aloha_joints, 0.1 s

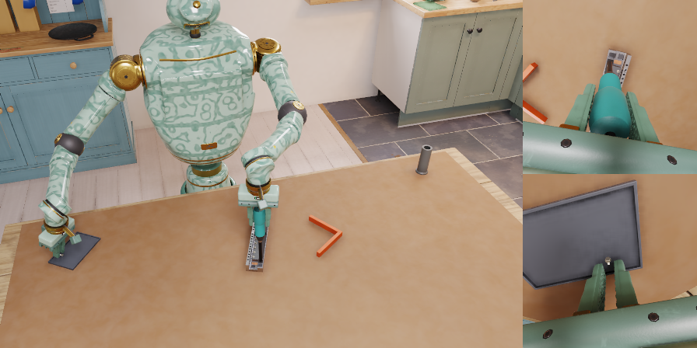R joints 15 47 -7 80 74 -116 -19, 378 -546 19, -14 -22 -97, 82 -57 0, 13. L joints 80 5 -69 51 104 -116 60, 597 71 188, 0 1 -100, -35 -94 -1, 37. Torso joints 343. Base. Camera 1577 -175 1108, -78 20 -60, 26 97 -1
[1.402, 0.092, -1.196, 0.892, 1.813, -2.028, 1.050, 0.34, 0.270, 0.827, -0.131, 1.398, 1.290, -2.030, -0.331, 0.12, 0.343, 0.000, 0.000, 0.000]

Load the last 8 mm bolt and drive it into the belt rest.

[1.394, 0.094, -1.195, 0.892, 1.803, -2.014, 1.040, 0.25, 0.271, 0.824, -0.133, 1.390, 1.283, -2.021, -0.339, 0.12, 0.343, 0.000, 0.000, 0.000]
